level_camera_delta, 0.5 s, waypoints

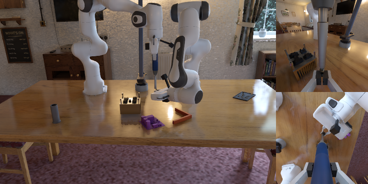R 86 254 1287, 0 100 0, -11 0 -99, 33. L 98 457 1276, -69 12 72, 72 -1 69, 3. Camera 585, -1 34 94, 100 4 0

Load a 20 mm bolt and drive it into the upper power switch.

R501508500500499500467 L499499500500500500497
